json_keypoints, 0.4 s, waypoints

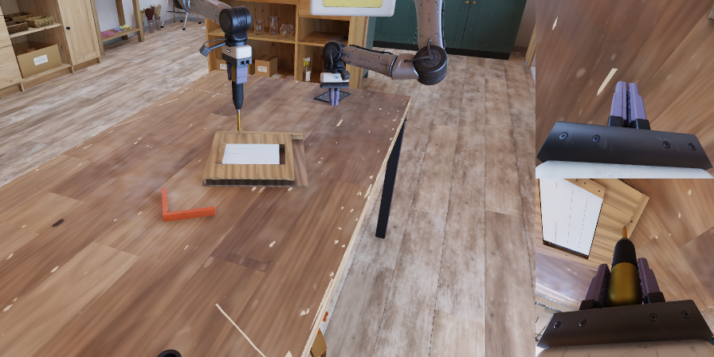R 430 -357 229, 0 0 -100, -76 -65 0, 36. L 235 -42 88, 29 4 -96, 16 -99 0, 3. Base. Camera 1742 -105 650, -85 -10 -51, -12 99 0
{"right": {"points": [430.1, -357.3, 348.5, 451.5, -339.1, 228.6, 409.3, -375.5, 228.5]}, "left": {"points": [200.4, -47.4, 202.7, 236.9, -53.2, 87.9, 233.2, -31.0, 87.9]}, "base": [0.0, 0.0, 0.000]}

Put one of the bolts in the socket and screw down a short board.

{"right": {"points": [428.1, -359.1, 348.4, 436.5, -352.7, 228.4, 421.1, -366.0, 228.4]}, "left": {"points": [199.5, -47.4, 202.5, 236.6, -54.8, 87.9, 232.4, -29.8, 87.7]}, "base": [-0.7, 0.2, 0.000]}
